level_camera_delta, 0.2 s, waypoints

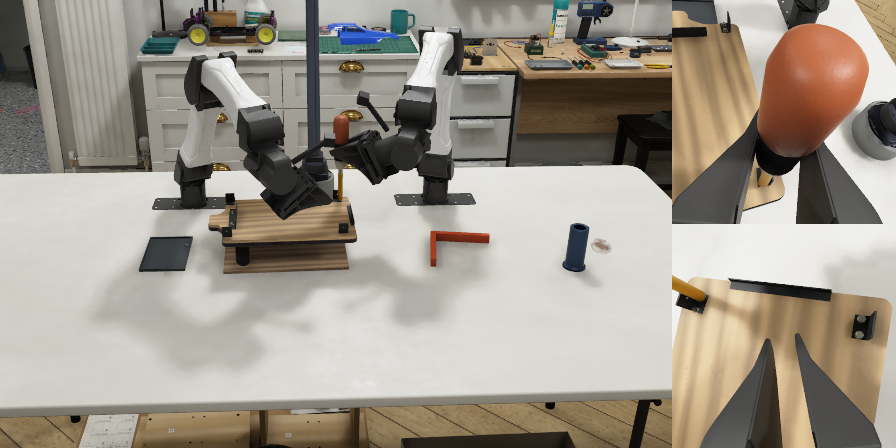R -17 693 1526, 55 77 34, 42 10 -90, 16. L 5 626 1634, -84 45 29, 31 -4 95, 29. Camera 835, 0 44 90, 100 0 0

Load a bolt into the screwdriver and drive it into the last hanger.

R500500500500500500501 L500500500500500500490
